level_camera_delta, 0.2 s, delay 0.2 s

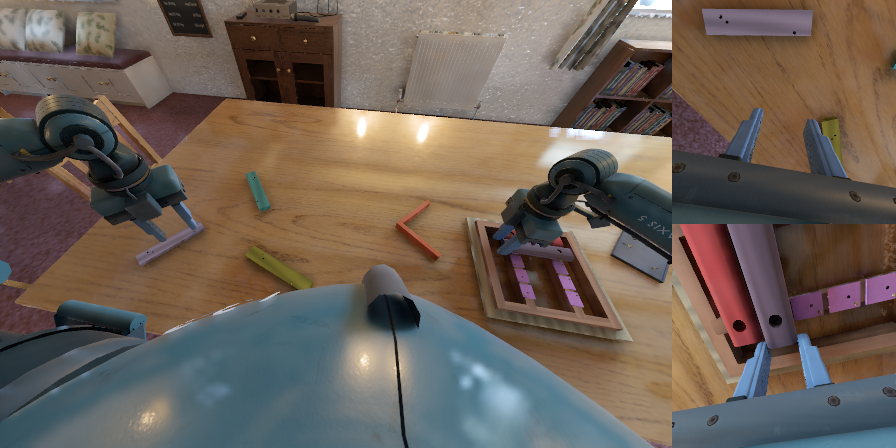R 388 443 281, -1 100 0, -19 0 -98, 31. L -315 356 259, 0 100 0, 85 0 52, 46. Base. Camera 488, 0 80 60, 100 0 0

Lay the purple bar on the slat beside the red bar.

R501505499500500500470 L500500500
